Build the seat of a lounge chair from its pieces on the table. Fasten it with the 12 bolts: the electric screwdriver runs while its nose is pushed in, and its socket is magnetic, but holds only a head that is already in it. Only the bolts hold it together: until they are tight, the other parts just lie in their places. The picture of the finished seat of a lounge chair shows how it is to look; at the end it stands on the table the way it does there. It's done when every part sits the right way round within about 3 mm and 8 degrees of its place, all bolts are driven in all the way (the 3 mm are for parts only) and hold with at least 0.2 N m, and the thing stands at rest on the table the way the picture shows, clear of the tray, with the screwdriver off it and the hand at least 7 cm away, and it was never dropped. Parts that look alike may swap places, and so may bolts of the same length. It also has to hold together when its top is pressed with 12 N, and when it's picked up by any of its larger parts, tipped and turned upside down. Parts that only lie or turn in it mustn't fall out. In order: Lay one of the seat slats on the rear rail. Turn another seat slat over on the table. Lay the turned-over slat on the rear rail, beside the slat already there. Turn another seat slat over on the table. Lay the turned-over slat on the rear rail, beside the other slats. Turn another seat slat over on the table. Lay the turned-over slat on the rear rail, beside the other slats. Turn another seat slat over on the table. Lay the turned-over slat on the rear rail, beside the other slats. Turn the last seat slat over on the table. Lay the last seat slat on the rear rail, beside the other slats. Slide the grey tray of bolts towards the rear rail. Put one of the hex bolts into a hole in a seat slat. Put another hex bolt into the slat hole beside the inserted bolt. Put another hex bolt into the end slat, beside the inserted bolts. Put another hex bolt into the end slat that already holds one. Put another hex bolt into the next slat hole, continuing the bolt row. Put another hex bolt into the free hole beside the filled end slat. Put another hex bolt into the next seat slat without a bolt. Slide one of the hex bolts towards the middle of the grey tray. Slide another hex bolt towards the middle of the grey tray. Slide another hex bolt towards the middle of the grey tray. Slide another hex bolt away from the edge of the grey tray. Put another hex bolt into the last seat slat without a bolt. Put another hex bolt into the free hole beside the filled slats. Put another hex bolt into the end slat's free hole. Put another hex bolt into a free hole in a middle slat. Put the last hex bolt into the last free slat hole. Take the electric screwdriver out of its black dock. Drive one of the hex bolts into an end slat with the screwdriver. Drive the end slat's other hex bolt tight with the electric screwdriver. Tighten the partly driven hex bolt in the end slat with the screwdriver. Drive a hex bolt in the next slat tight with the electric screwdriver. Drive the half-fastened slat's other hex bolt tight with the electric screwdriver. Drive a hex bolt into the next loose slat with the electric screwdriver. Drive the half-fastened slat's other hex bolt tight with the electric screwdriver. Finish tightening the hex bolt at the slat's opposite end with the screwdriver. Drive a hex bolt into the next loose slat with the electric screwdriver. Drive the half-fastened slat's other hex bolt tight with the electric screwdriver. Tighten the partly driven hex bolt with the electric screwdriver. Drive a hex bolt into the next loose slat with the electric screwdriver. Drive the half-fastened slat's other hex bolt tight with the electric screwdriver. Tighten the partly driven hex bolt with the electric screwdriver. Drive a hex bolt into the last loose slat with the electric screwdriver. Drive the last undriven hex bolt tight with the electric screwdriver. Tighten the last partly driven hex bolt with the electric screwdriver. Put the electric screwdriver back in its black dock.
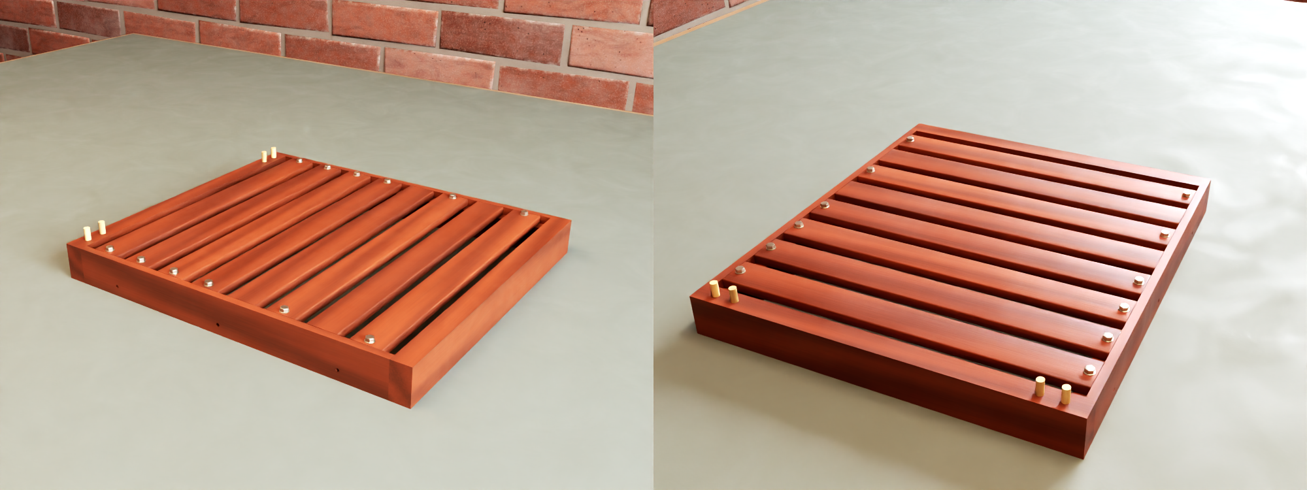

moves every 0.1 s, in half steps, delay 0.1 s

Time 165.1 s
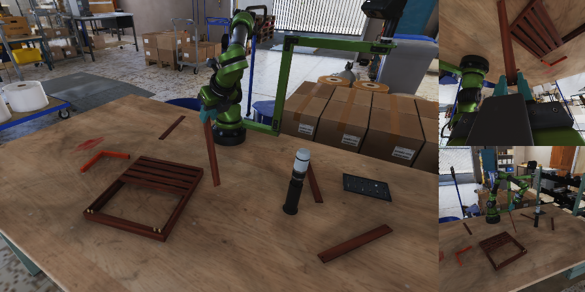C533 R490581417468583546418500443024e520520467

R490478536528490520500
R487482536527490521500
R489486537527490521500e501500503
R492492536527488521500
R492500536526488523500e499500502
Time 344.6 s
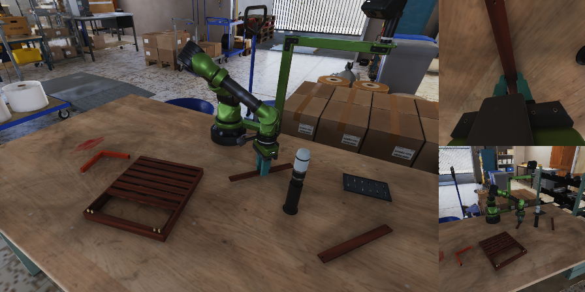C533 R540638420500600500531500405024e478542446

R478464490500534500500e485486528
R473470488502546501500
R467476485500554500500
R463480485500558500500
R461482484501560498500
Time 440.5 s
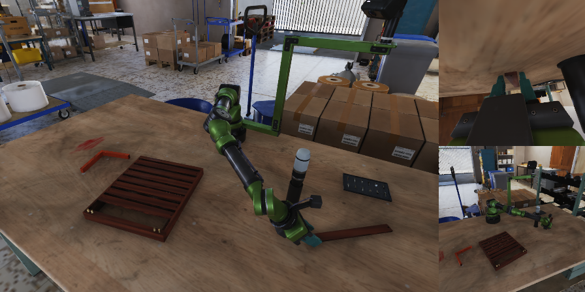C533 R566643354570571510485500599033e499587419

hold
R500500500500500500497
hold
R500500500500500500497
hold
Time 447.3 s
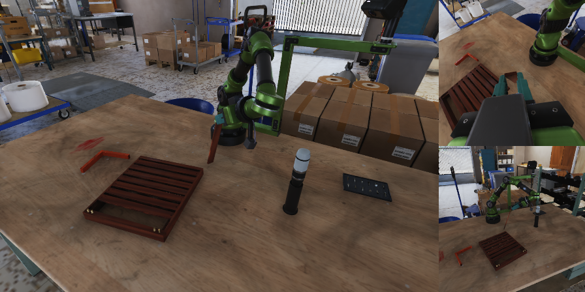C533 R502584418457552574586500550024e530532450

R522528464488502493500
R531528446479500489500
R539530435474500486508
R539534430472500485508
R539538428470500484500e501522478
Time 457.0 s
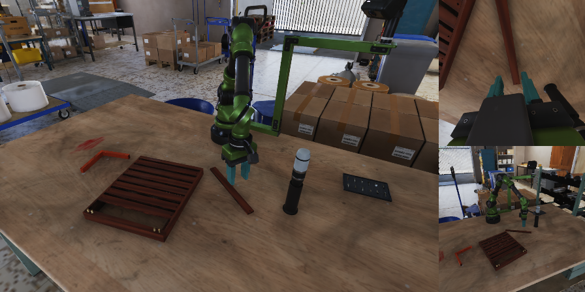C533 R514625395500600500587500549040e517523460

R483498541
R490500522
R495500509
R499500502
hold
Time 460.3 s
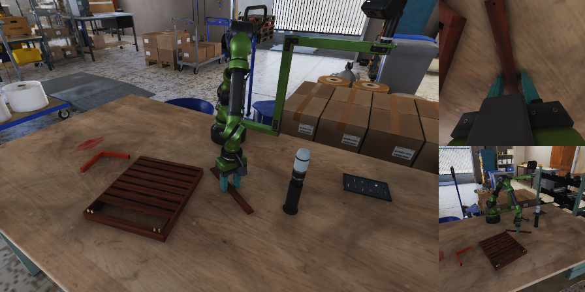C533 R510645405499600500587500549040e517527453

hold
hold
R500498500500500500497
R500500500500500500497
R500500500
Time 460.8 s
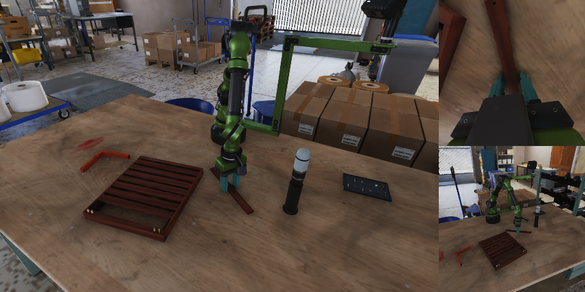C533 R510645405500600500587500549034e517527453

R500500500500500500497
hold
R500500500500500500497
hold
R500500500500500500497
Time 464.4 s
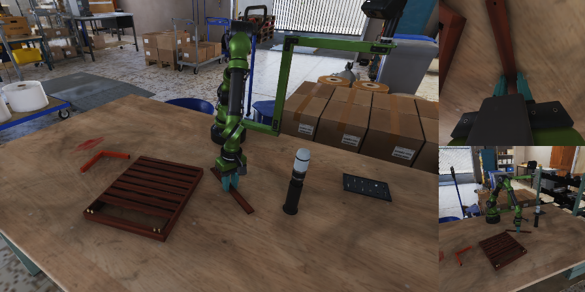C533 R510645405500600500587500549024e517527453

R498484499
R498474499
R496464495
R491456491503496499500
R481452481503492499500
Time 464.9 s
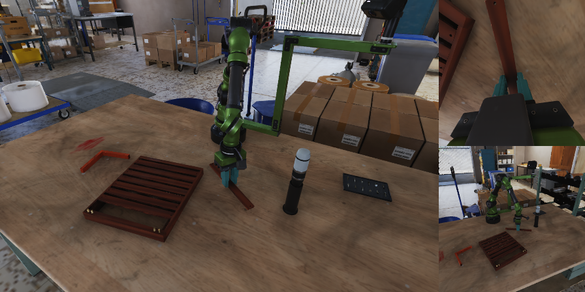C533 R509638405500600500587500549024e516524457

R463456467500486500500
R448460457498482499500
R439464449501478498500
R430468444501474498500
R419474443498474499500
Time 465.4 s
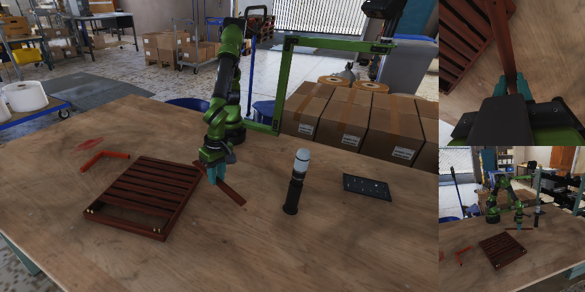C533 R496627394501600501578499563024e512525457

R416480446498474499500
R412484448498474499500
R411488455498476499500
R410490461498476499500
R410492465498474499500
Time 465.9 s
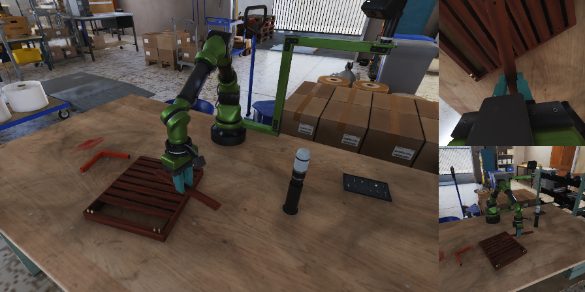C533 R472622380502600500560499580024e500533446

R407496471498474499500
R405500474498476499500
R405506479497478501500
R410510481497478501500
R419510486498482499500
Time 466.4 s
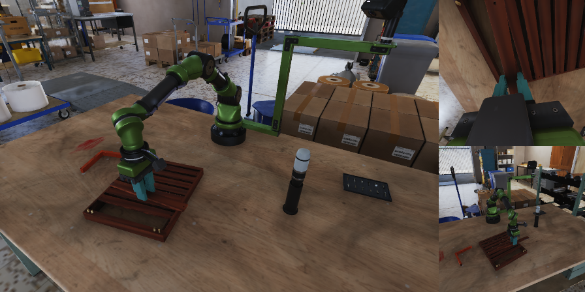C533 R446622372503600500540499592024e485547438

R436510488498486499500
R456508493497490501500
R475504496499494502500
hold
hold
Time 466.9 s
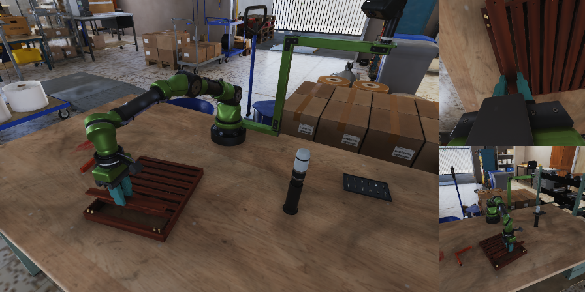C533 R433624370504600499530500595024e475561435

hold
hold
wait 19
R500508500
R502520501
R504536500
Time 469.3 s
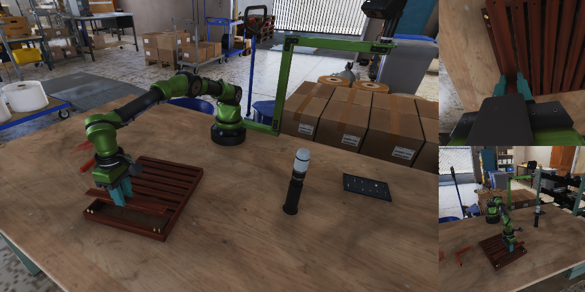C533 R433625370503600499530500595024e475561434

R503548499
R501548498
R500538500
R500524500
R499512502
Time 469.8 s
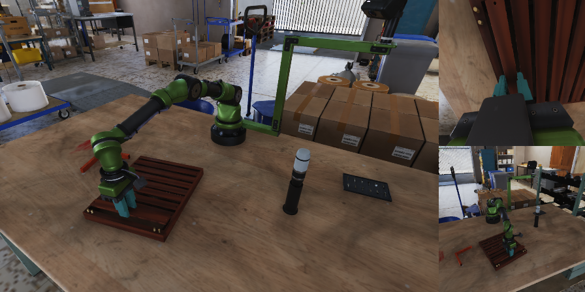C533 R433636370503600499530500595024e475563433

R497506501
R497504501
R497504501499500502500
R497504501501500503500
R497502501503500504500
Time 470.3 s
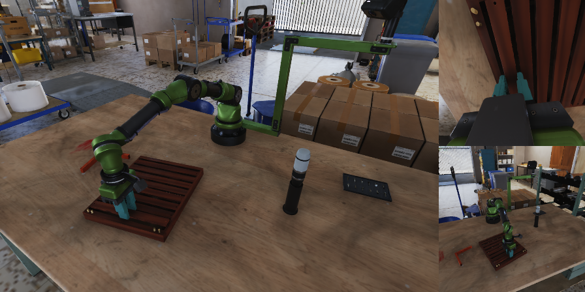C533 R433638370503600499530500595024e474564433

R497502501502500505500
hold
R499500502
hold
hold
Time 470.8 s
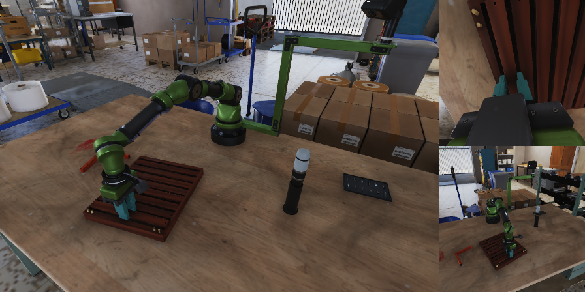C533 R433638371500600500530500595024e475563433

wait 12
R499500502500500500506
hold
hold
hold
R498500499
hold
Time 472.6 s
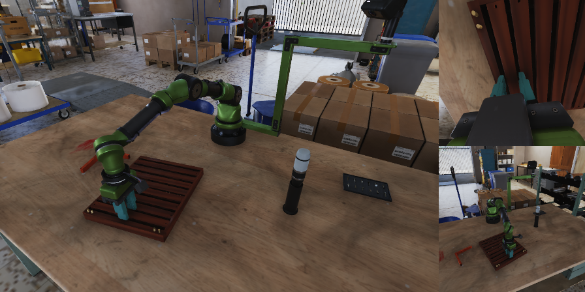C533 R432638371500600500530500595030e475563433

hold
hold
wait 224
R500496500
R500490500
R503480499
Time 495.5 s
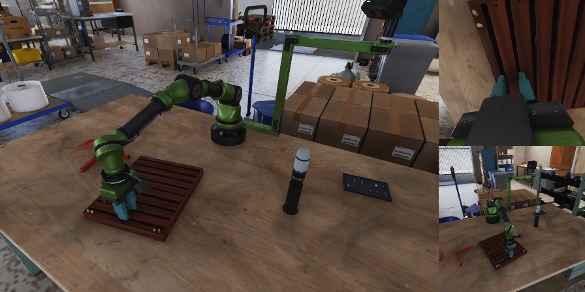C533 R432638371500600500530500595030e475563433

R506470497500498500479
R516460491500492500500
R527452483500486500500
R545446474499478502500
R563444468497472501500
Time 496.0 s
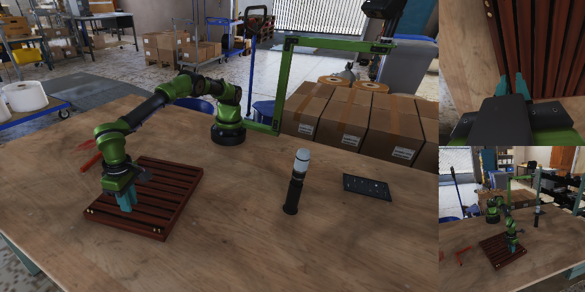C533 R437627368500600499522501597012e477560433

R575446461498466499500
R578450460500464500500
R581454464497462501500
R582458469497462501500
R586462471498462499500
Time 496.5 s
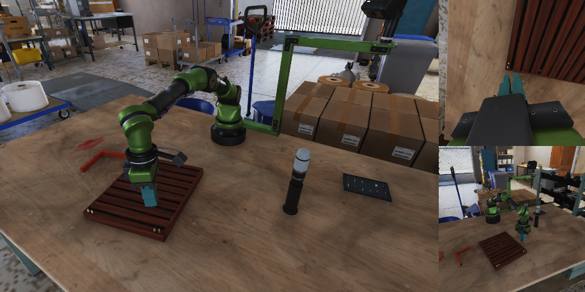C533 R459613358500600497488503599008e487556431

R592470472498460499500
R595474476497460501500
R597474479497460501500
R598476482497458501500
R597478484497458501500
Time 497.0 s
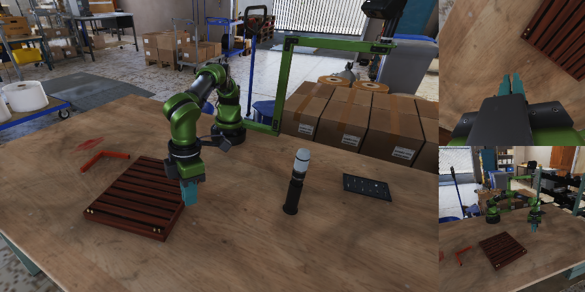C533 R485605351501600495452505587008e498552430

R599482489498458499500
R598486495497458501500
R598488500497458501500
R599490501498458499500
R597490504497458501500
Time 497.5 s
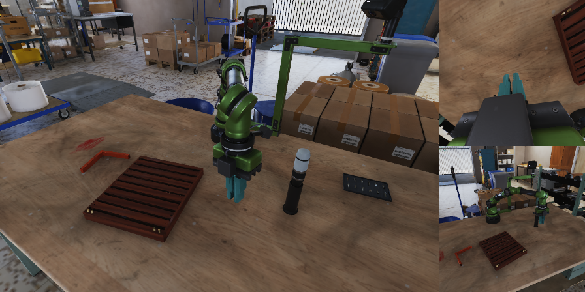C533 R512600349502600493421506560008e510549430

R596492511497458501500e528484511
R596496515497456501500
R599500519496456500500
R603506523496458500500
R603508528497458501500
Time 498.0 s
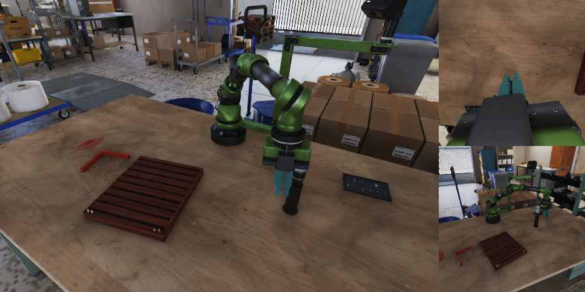C533 R540599353505600491403506523008e519546433

R598512529497458501500
R596514529498458499500
R594518532498458499500
R591522537496458500500
R588524543496458500500
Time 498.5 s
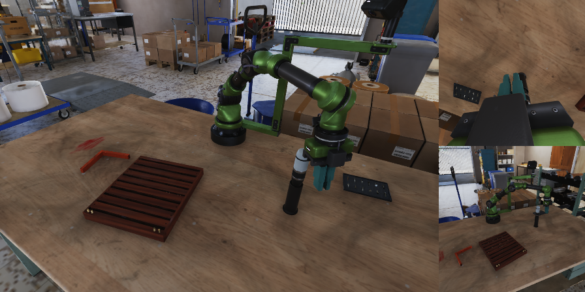C533 R567604362508599491402506482008e528544436

R586526543496458500500
R585530545496458500500
R583534549496458500500
R578538553498460499500
R575542556498462499500
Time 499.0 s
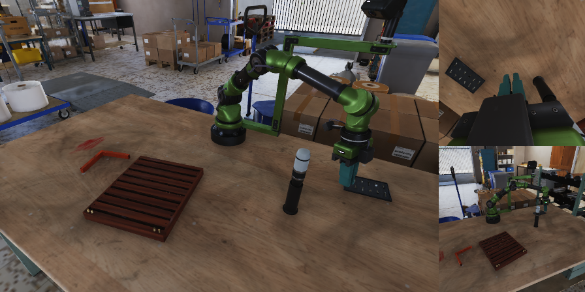C533 R591612375511599491417504444008e536543440

R570546556496462500500e520508501
R567546554496462500500e513514493
R562548554496462498500
R557550555496464498500e512520490
R551548552496468498500
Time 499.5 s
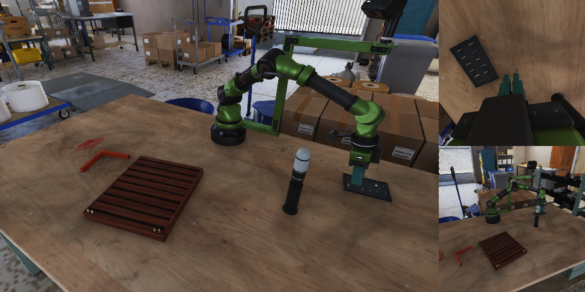C533 R609625390514599492444502417008e541546440

R544544544498474499500e513524489
R534536534497480501500
R519524519498488499500
R510512512500494500500
hold
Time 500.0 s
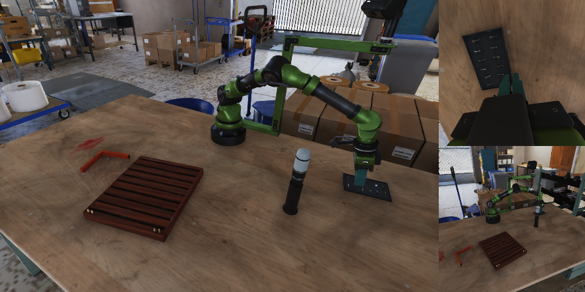C533 R619635400516598493461500408008e545551438

hold
hold
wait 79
R501502498e495506493
R501508498
R501516498e497514489
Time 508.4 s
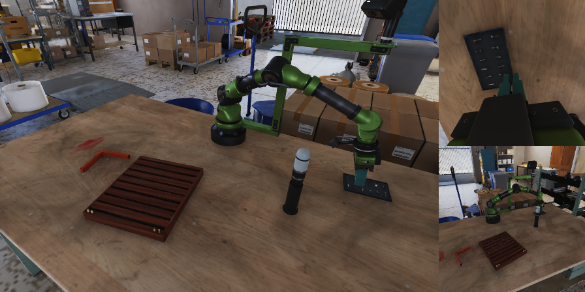C533 R619635400516599493461500408008e545552437

R501524498
R500530500
R499530502
R499522502
R500516500
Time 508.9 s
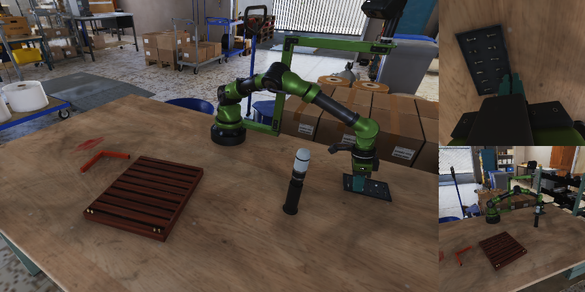C533 R619642400516599493461500408008e545556435

R500512500
R500506500
R500502500
R500502500
R500502500500500500497
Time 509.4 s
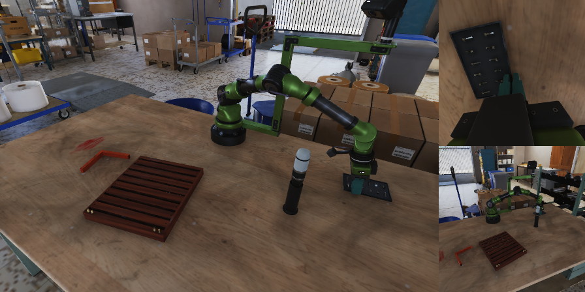C533 R619644400516599493461500408008e545557434

R500500500
hold
hold
R500500500500500500504
R498500499500500500504
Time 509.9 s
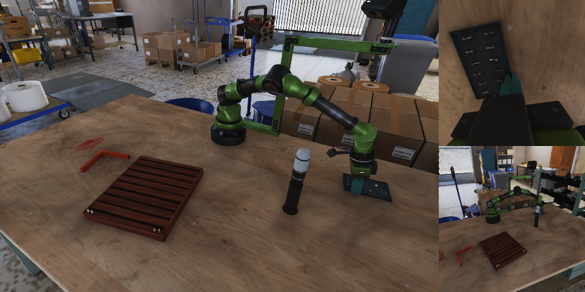C533 R619645400516599494461500408003e546557434

hold
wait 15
R496500500
R493500501
R490500502500502500500
R489500503
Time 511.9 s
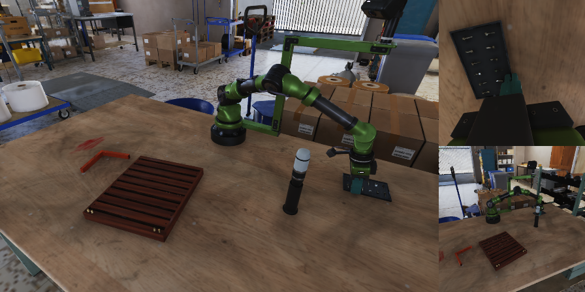C533 R619645400516598493461500408003e545557434

R486500504
R488500505
R489502503
R491502504499500502500
hold
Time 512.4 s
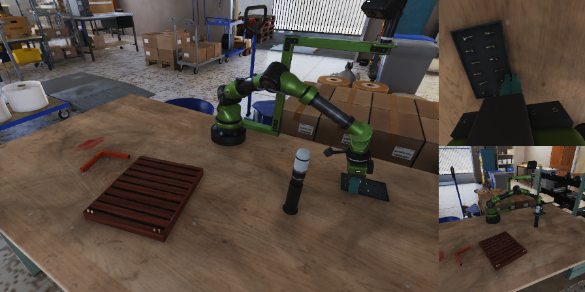C533 R617645401517598493460500408003e543555434

R494502503502500501500
hold
R496502503
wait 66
R495502504
R493502505501500503500
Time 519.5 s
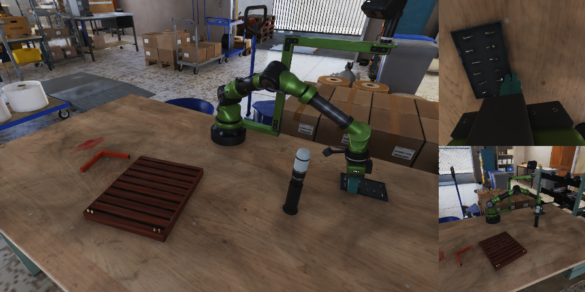C533 R616645401517598493459500409003e543555435

R490502506
R487502507501500503500
R482502508502502501500e484494496
R476502510502502501500
R471502512501502503500
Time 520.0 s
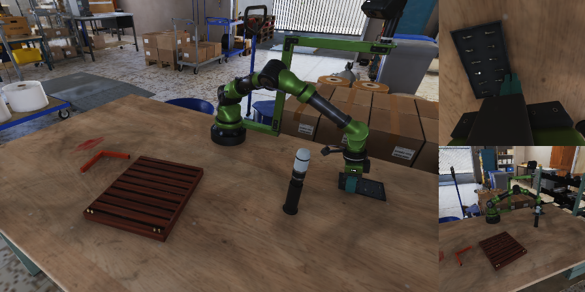C533 R615645402517598492457500409003e541553434

R468502510
R462504511502502505500
R459504512502504505500
R456502515503504504500
R453502516501506503500
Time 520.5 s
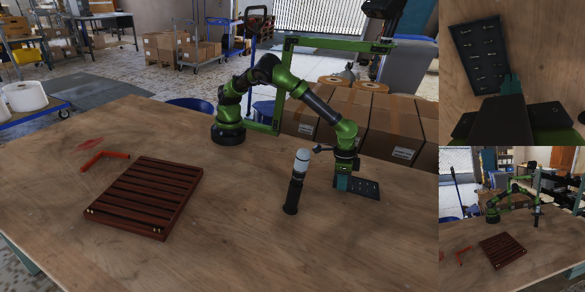C533 R608645404517598491454500411003e536549436

R450502517500506504500
R447502515502506505500
R445502514503506504500
R445502514501506503500
R449502516501508503500
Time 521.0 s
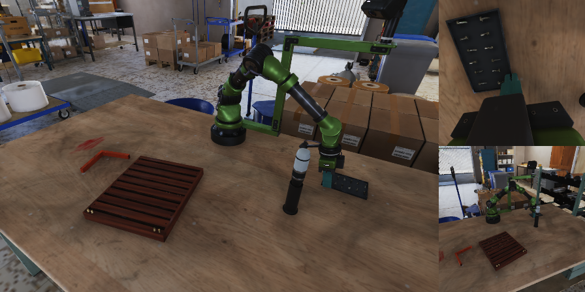C533 R596645408516598491449501414003e529542438

R448502517501508503500
R448504517503508504500
R446504516503508504500
R446504516502508505500
R443504517502508505500
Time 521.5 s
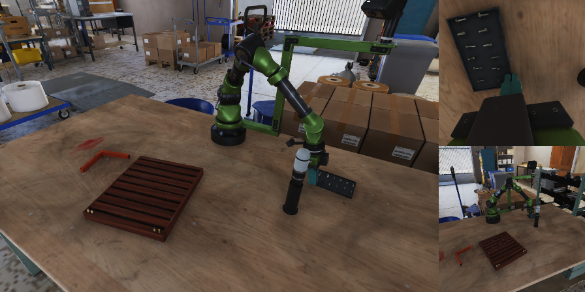C533 R585645412517598489443501418003e523536443

R443504517503508504500
R441506516502508505500
R441506514502508505500e475486514
R441506514502508505500
R440504515502510505500
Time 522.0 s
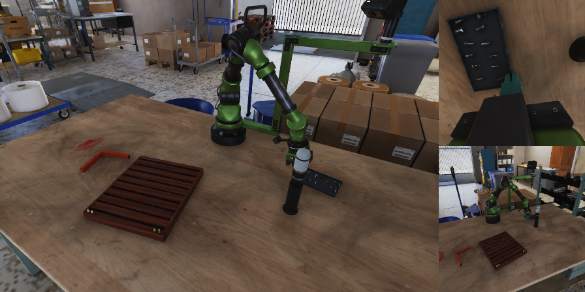C533 R572644415516598488437501423002e516531448

R444504515503510504500
R443504513503510504500
R442504510503510504500
R442504507503510504500
R443504506501510503500
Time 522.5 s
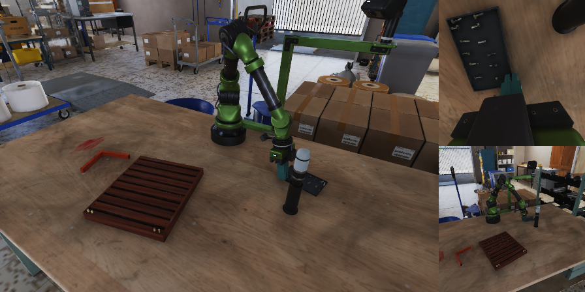C533 R559644418514598487431501428003e511527453

R443506506503512504500
R444506507503512504500
R443506506501512503500
R444506504501512503500
R444508504503512504500
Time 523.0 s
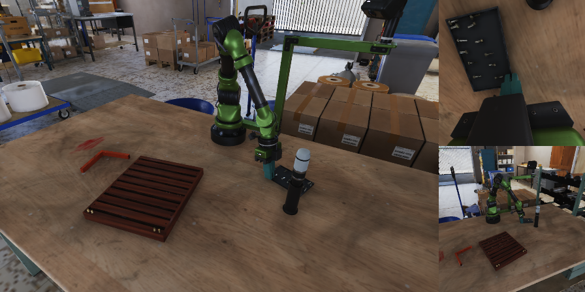C533 R546644419513598486425501434003e505524457

R443508501503512504500
R441508500503512504500
R442506498501512503500
R442504498503512504500
R445504498501512503500
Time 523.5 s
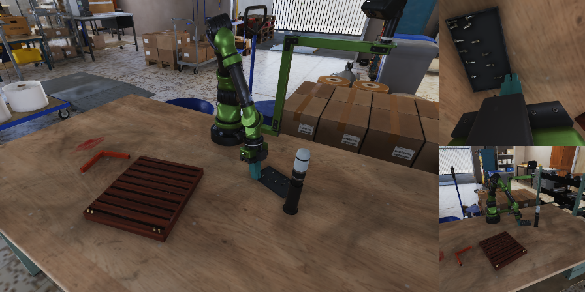C533 R533645419512598485420501440003e499523461

R447504497501512503500
R450502496501510503500
R454502496501508503500
R461500497501508503500
R465502497502508501500
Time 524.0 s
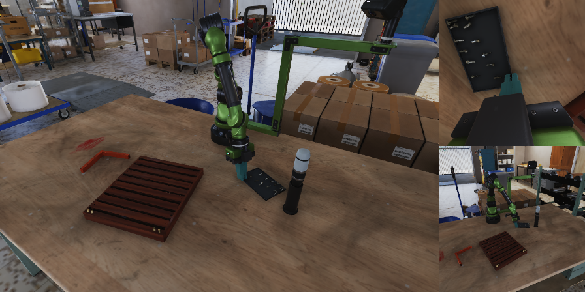C533 R521645417511598485416500445003e494523464

R470502497502508501500
R472502497501508503500
R475502496
R477502497501506503500
R480502496
